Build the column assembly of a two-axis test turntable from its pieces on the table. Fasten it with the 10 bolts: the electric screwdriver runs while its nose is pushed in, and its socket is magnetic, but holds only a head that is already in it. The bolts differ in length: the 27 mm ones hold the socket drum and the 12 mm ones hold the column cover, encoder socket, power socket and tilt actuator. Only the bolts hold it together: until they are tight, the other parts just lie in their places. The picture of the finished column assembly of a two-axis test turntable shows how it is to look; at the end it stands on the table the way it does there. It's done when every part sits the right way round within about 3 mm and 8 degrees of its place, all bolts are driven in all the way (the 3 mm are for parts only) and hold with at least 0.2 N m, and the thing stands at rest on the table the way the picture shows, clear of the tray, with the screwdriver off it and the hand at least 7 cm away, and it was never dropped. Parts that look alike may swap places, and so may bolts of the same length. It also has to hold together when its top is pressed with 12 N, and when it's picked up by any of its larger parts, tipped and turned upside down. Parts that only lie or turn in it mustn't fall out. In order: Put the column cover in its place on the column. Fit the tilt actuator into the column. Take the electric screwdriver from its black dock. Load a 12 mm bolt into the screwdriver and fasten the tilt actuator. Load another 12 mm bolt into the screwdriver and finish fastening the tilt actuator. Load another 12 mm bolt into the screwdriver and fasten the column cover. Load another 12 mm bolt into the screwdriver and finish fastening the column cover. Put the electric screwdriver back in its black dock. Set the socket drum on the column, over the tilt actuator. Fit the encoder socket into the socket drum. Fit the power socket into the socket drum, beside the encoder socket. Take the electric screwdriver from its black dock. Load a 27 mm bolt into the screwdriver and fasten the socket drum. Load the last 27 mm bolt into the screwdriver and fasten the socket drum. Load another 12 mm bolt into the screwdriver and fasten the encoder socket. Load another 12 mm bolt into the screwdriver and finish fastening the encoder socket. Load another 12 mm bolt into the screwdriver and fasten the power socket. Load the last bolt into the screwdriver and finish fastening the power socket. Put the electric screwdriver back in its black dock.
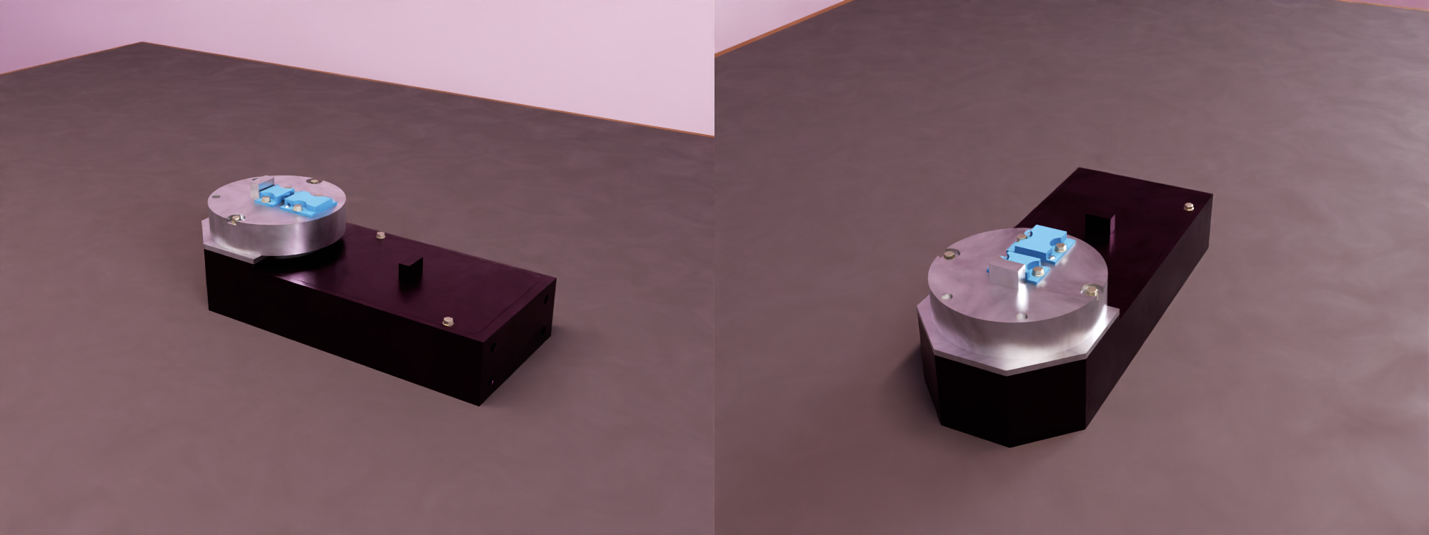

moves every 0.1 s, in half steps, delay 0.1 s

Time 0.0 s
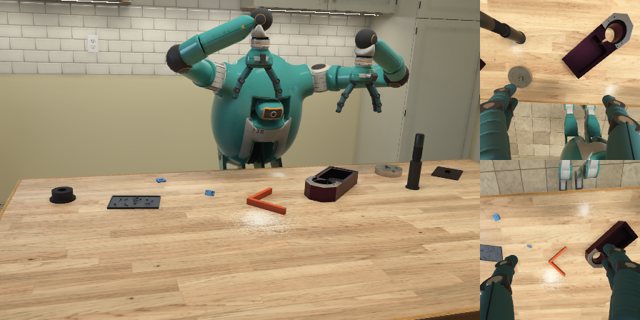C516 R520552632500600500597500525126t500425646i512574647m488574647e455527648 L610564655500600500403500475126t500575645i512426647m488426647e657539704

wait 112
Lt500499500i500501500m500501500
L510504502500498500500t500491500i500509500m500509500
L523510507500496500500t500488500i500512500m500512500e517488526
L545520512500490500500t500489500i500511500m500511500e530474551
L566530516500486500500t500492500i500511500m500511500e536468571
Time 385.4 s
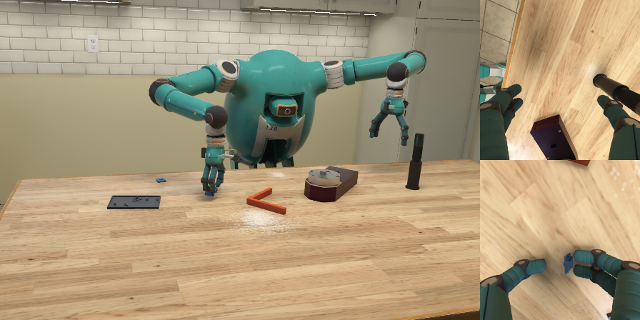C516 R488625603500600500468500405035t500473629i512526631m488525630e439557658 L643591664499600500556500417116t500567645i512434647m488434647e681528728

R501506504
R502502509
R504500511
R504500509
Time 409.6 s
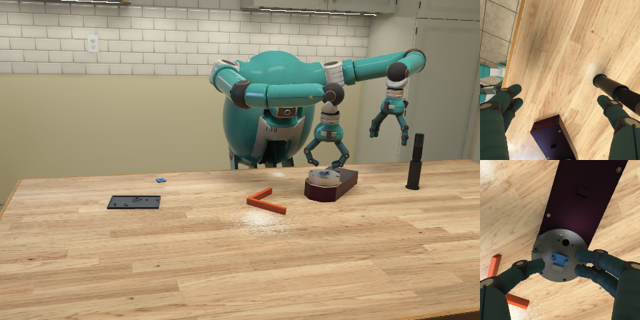C516 R576605609500600505599501483041t500470630i512529631m488528631e510554641 L643591664499600500556500417116t500567645i512434647m488434647e681526728

hold
Rt500500499
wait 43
R500496500
R500490500
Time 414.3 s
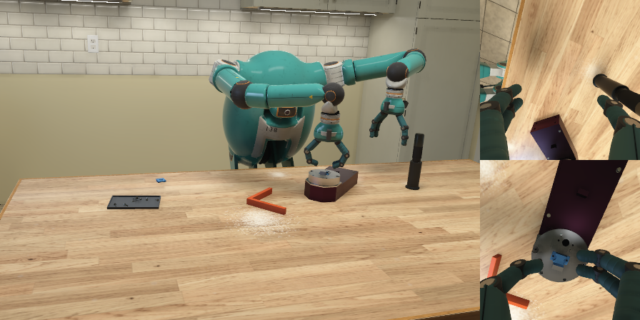C516 R576605609500600505599501483044t500469629i512530631m488529631e510554641 L643591664499600500556501417116t500567645i512434647m488434647e681526728

R494482501
R475476503
R454476506t500497502i500505504m500506504
R428486511t500493508i500506507m500507507e421496489
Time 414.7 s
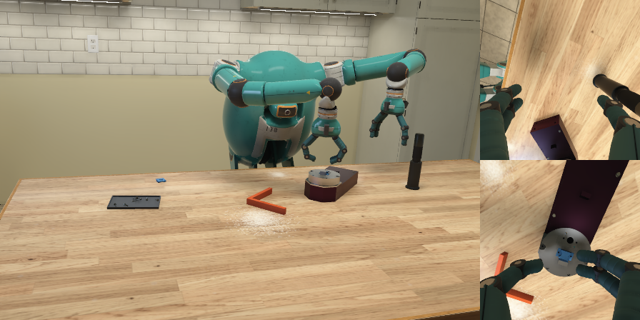C516 R572600609500600505599501483044t500469629i512530631m488530631e507553640 L643591664499600500556501417116t500567645i512434647m488434647e681526728

R411494516t500494507i500506507m500507507
R402498518500500500500i500504504m500504504
R398504519t500499501i500502502
R398506519500500502500t500499501
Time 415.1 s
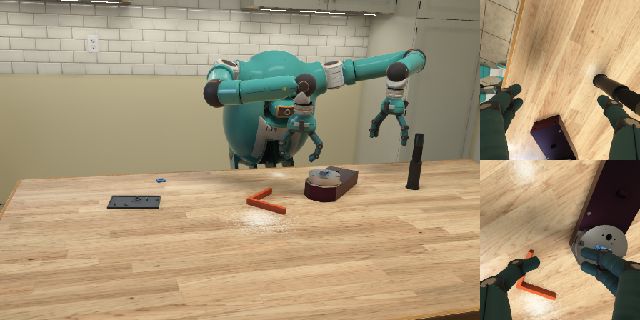C516 R552599613500600504599500483058t500462637i512537638m488538638e487553639 L643591664499600500556501417116t500567645i512434647m488434647e681526728

R398506517t500500499
R398508517t500500499
R400510517500500500500t500499500e403492532
R400512517
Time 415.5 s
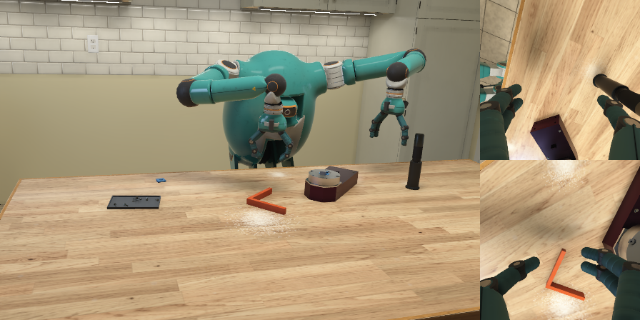C516 R530601617500600503599500483059t500462637i512538639m488538638e464555643 L643591664499600500556501417116t500567645i512434647m488434647e681526728

R400512519
R400512519500500500500
R400514519
R400512517
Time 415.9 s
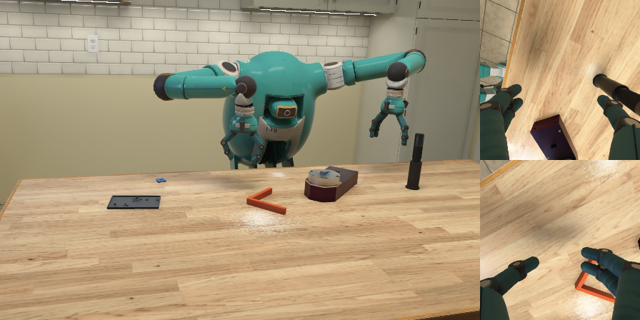C516 R507604621500600502599500483060t500461637i512538639m488538638e444552654 L643591664499600500556501417116t500567645i512434647m488434647e681527728

R398510517500500500500
R398510517
R400510517498500502500
R398512519
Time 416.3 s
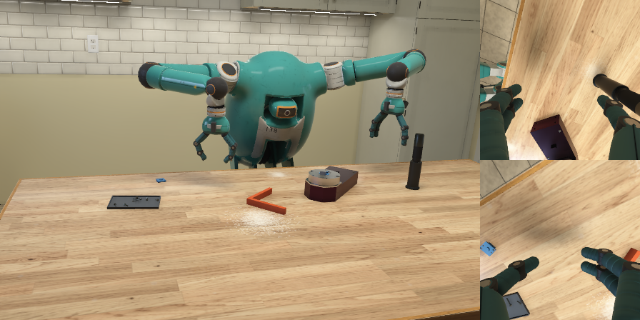C516 R485606625500600502599500483060t500461637i512538639m488538638e428544669 L643591664499600500556501417116t500567645i512434647m488434647e681527728

R396512519
R398512517
R400512517
R402512518498500500500
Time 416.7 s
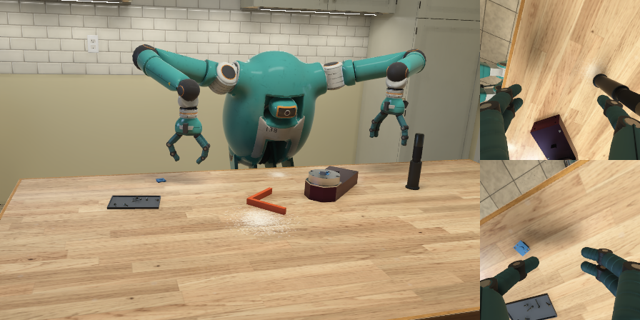C516 R462609629500600501599500483060t500461637i512538639m488538638e420530685 L643591664499600500556501417116t500567645i512434647m488434647e681527728

R406514517
R428520513
R449526508
R473524502
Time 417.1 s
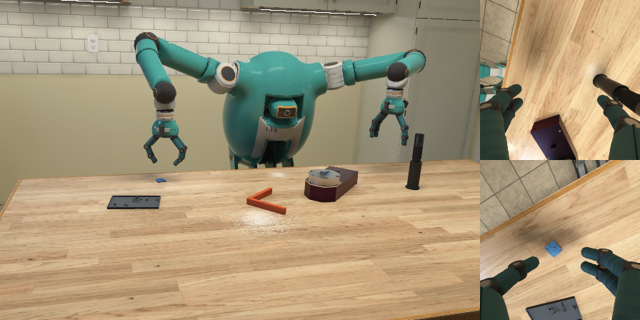C516 R444613632501600500599499483060t500461637i512538639m488538638e420520694 L643591664499600500556500417116t500567645i512434647m488434647e681527728

R491518502
R500510502
R500502500
hold
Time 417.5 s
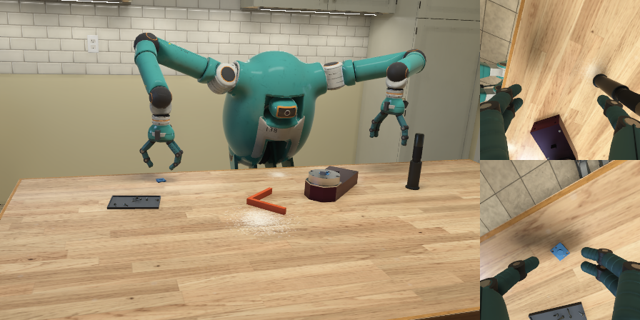C516 R441616632500600500599500483060t500461637i512538639m488538638e420520693 L643591664499600500556501417116t500567645i512434647m488434647e681527728

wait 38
L500496500
L500488500
L500474500
L500458500
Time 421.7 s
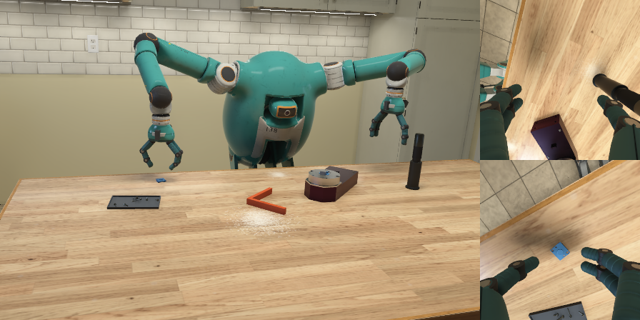C516 R441616632500600500599500483060t500461637i512538639m488538638e420520693 L643590664499600500556501417116t500567645i512434647m488434647e681526728

L500444500
L500432500
L498438500
L500456500
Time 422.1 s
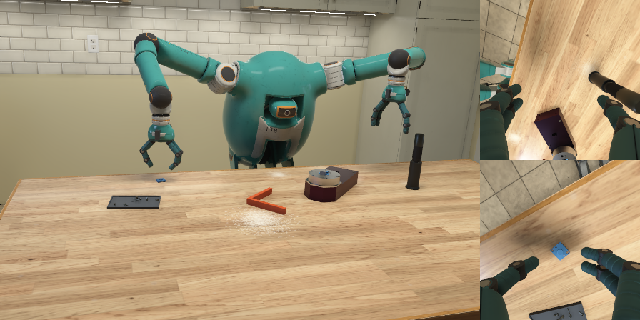C516 R441616632500600500599500483060t500461637i512538639m488538638e420520693 L643578664499600500556500417116t500567645i512434647m488434647e680524729

L500476500
hold
hold
hold
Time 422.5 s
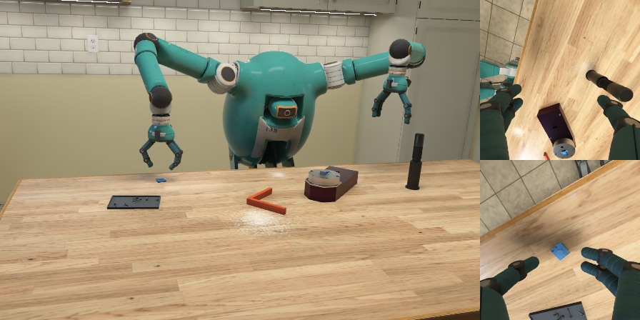C516 R441616632500600500599500483060t500461637i512538639m488538638e420520693 L643572664499600500556500417116t500567645i512434647m488434647e680522728

hold
B500498500
B500494500
B500488500
B500481500
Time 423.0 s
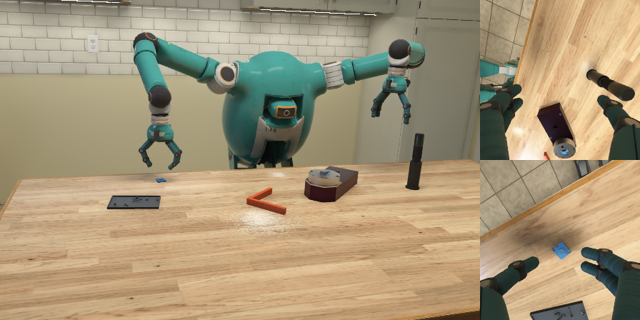C516 R440616632500600500599500483060t500461637i512538639m488538638e419520693 L642572664499600500556501417116t500567645i512434647m488434647e679522728

B500475500
B500471500
B500468500
B500466500
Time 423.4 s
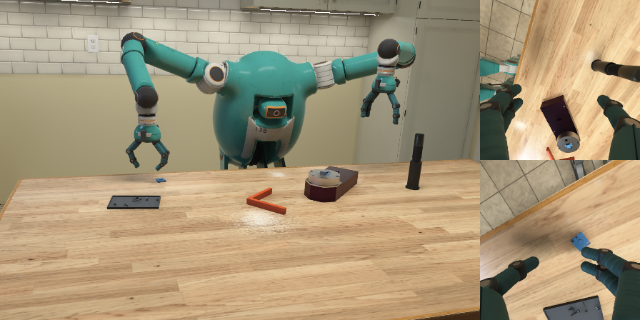C516 R429616629500600500599500483060t500461637i512538639m488538638e409520691 L630572661499600500556501417116t500567645i512434647m488434647e669522726

B499467500
B499468500
B500470500
B500474500
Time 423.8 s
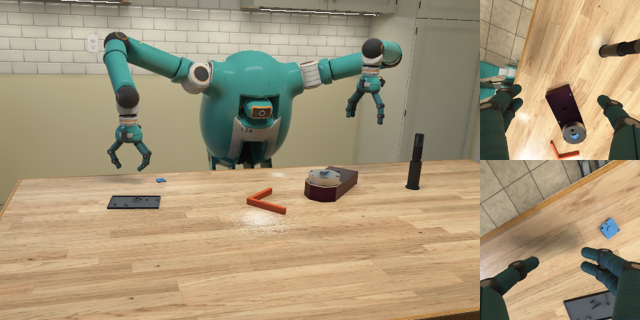C516 R414616626500600500599500483060t500461637i512538639m488538638e394520687 L616572657500600500556500417116t500567645i512434647m488434647e654522722

B500479500
B500484500
B500491500
hold
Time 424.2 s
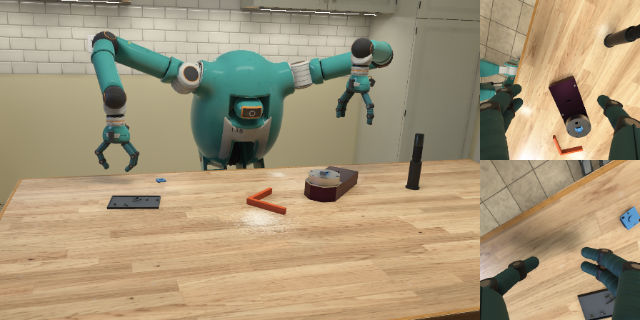C516 R406616623500600500599500483060t500461637i512538639m488538638e385520685 L607572655500600500556500417116t500567645i512434647m488434647e645522720

hold
hold
hold
hold
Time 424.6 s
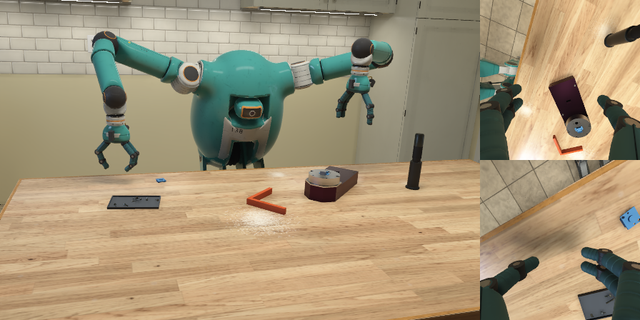C516 R406616623500600500599500483060t500461637i512538639m488538638e384520685 L608572655499600500556501417116t500567645i512434647m488434647e644522720

hold
hold
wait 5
Rt500501499i500498498m500498498
R510500502500494500500t500508494i500490492m500490492
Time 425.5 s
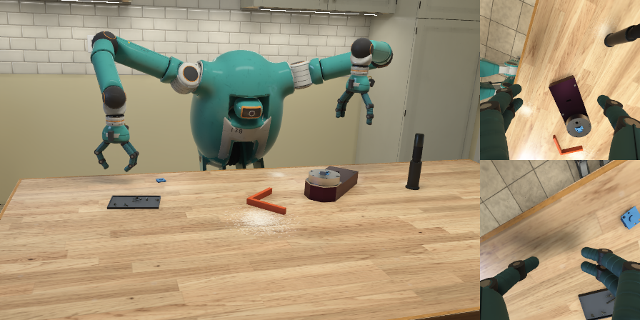C516 R406616623500600500599500483060t500461637i512538639m488538638e384520685 L607572655499600500556501417116t500567645i512434647m488434647e644522720

R523502505500488500500t500509496i500498500m500498500
R547504508500476500500t500509498i500495500m500495500
R569506513500464500500t500512496i500491499m500491499
R583508516500456500500t500514494i500486495m500486495
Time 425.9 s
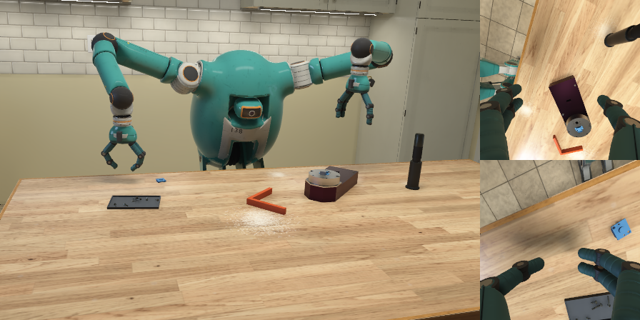C516 R414617625500600500600500497044t500471633i512532636m488532636e384521684 L607572655499600500556500417116t500567645i512434647m488434647e644522720

R589508515500452500500t500510496i500490496m500490496
R589508515500452500500t500495501i500499497m500499497
R585508516500456500500t500491501i500505498m500505498
R567512512500464498500m500506499
